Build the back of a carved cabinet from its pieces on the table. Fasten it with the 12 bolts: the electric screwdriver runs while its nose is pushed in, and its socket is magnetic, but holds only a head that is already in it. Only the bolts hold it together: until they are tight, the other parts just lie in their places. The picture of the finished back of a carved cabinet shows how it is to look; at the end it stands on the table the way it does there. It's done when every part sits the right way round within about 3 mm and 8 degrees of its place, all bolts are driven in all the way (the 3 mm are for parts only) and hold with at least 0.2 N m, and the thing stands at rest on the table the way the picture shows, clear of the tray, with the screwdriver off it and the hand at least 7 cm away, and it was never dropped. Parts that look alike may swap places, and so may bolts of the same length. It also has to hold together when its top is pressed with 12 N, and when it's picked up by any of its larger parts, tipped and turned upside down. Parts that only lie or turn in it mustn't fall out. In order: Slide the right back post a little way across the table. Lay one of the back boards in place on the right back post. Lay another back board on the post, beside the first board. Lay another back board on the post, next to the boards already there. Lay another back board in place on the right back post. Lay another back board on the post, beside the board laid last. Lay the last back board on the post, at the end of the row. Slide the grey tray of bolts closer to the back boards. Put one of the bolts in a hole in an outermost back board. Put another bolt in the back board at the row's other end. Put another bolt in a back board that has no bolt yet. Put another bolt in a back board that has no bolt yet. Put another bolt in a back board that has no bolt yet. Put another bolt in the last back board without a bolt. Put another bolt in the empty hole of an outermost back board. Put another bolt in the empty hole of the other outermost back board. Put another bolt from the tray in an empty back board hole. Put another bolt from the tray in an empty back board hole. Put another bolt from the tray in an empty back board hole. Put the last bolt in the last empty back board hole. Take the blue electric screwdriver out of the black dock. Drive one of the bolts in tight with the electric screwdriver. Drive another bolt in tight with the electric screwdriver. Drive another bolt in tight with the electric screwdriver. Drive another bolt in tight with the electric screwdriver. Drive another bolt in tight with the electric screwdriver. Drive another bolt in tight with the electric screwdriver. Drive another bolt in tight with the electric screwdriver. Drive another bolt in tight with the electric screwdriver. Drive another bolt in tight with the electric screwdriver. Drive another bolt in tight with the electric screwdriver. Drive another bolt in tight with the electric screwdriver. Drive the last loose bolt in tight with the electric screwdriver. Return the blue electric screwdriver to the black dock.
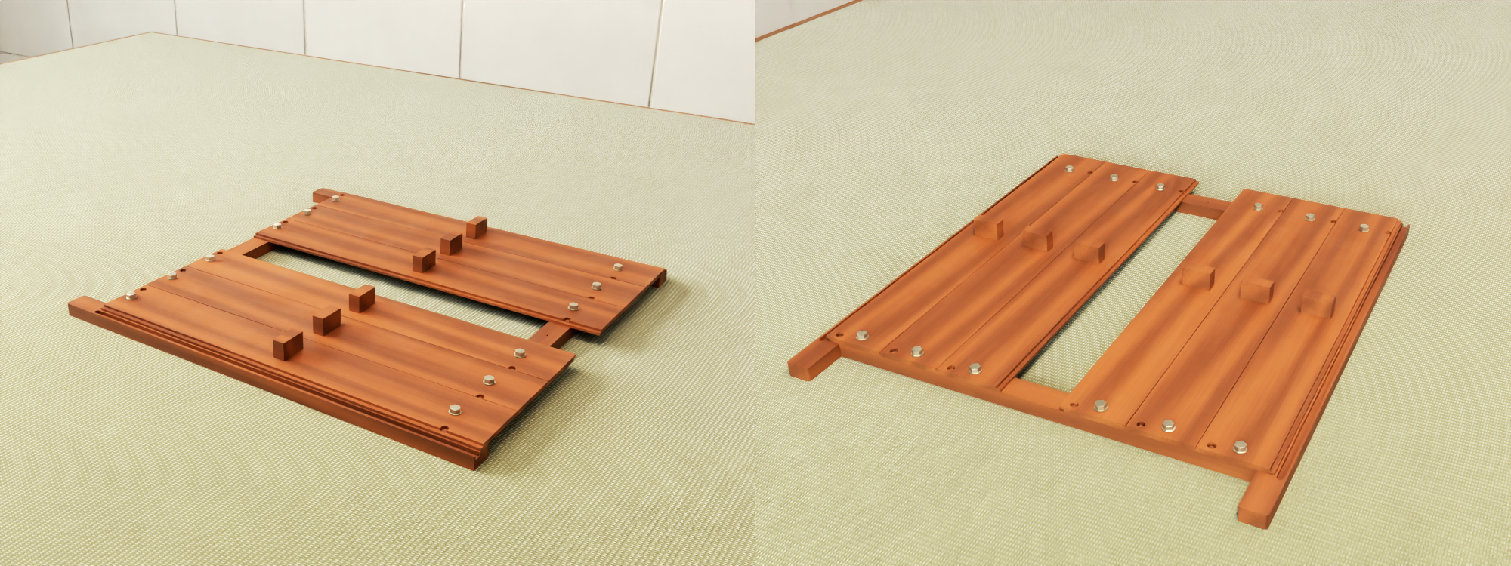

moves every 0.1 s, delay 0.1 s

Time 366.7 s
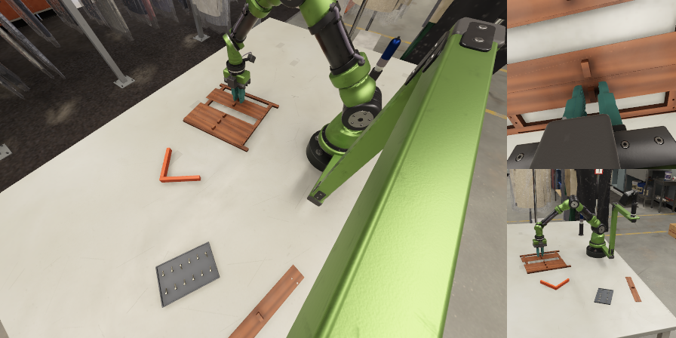C561 R486630407500600499413500549022e522523358

R498488497500501500500
R495483494500503500500
R489482485500507500500
R482484476500511500500
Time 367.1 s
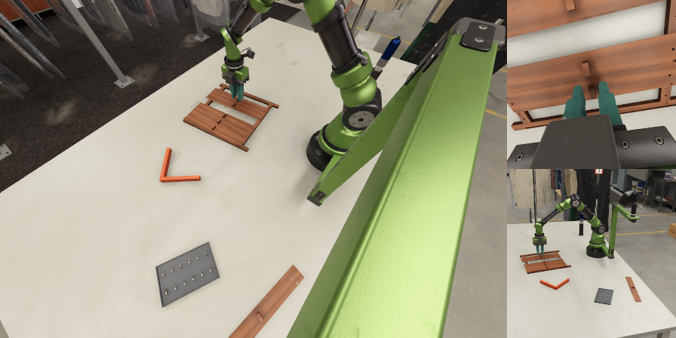C561 R484624405500600499415500552022e523521356

R476488466500514500500
R473493459500516500500
R472496454500516500500e493502471
R474497452499516500500
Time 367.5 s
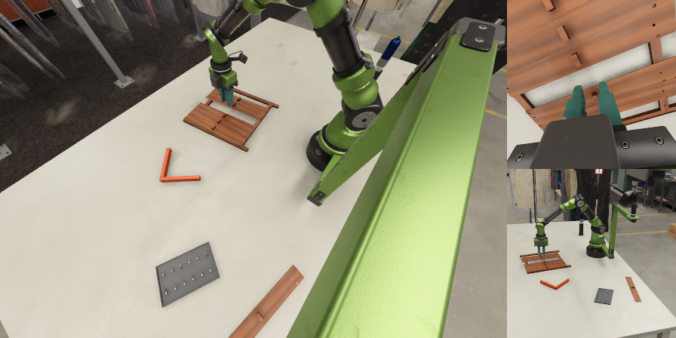C561 R474620390500600500428500569022e523519347

R476497451499515500500
R479498451500514500500
R482498449500514500500e499503470
R485498448500513500500
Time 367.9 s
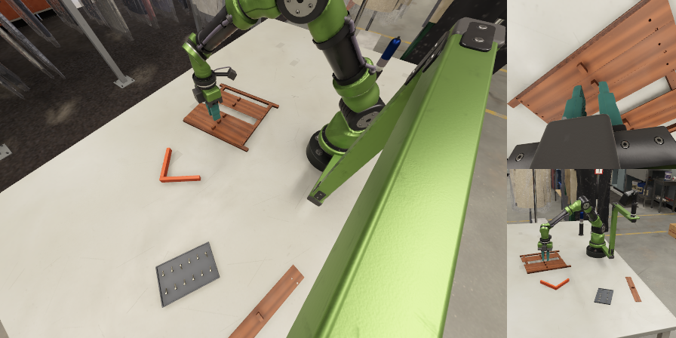C561 R464619368500600500444500583022e521520335

R487498448500512500500e504500477
R490499448500512500500e506497487
R492499447499512500500e507496492
R494499446499511500500e506496494
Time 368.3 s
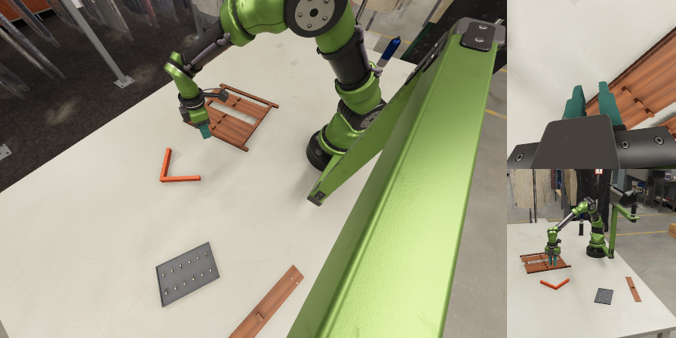C561 R460618346501600500460500592022e522520325

R497499446500511500500e506497494
R500499445500511500500e505497494
R503499445500511500500e504498494
R504500446500512500500e503499495
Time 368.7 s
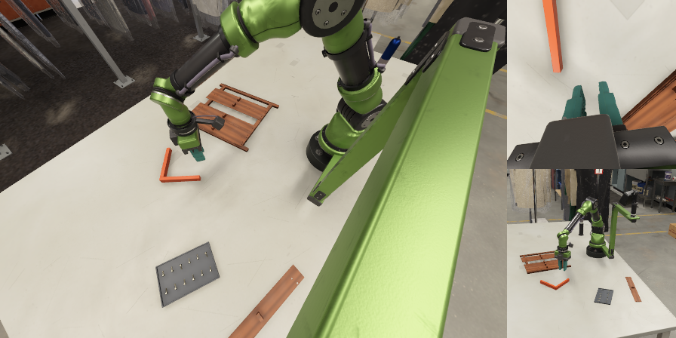C561 R459617323501600500476500597022e524519322

R506500447499512500500e501500494
R508501447499511500500e500502494
R512501447500511500500e500502494
R514500448500512500500e500502493
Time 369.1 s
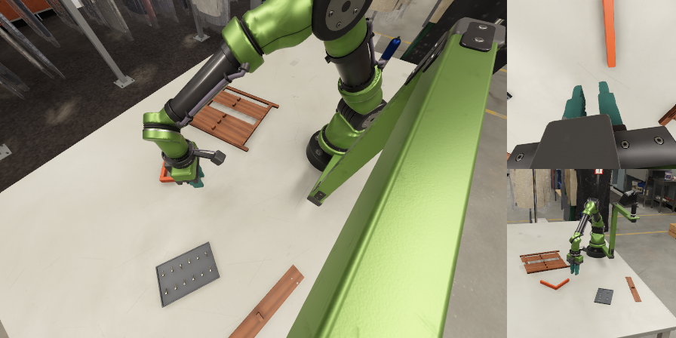C561 R462618300501600500492500600022e525519320

R516499449500512500500e500503493
R518500450499512500500e498504493
R520501450499513500500e497505492
R522501451500514500500e496507490
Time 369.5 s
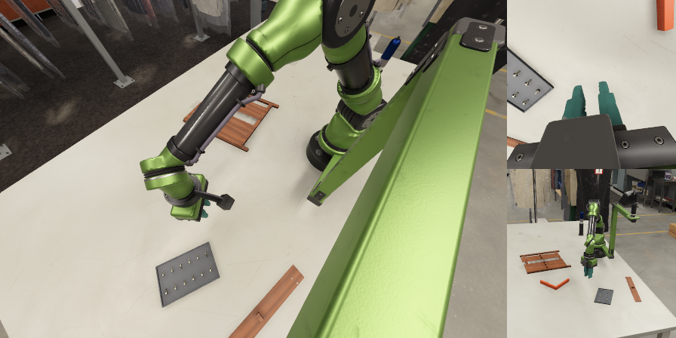C561 R470618278501600500510500600022e525521316

R524501451500514500500e496508489
R526502453500514500500e496509488
R528502454500515500500e496510487
R529502454499516500500e496511486
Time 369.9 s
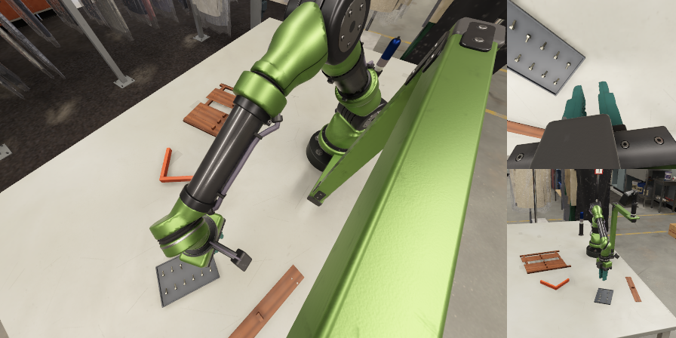C561 R480618258501600501530499595022e523524312

R530502455499517500500e493514487
R531503457500517500500e489518488
R531503459500518500500e486523488
R531504461500519500500e484529488
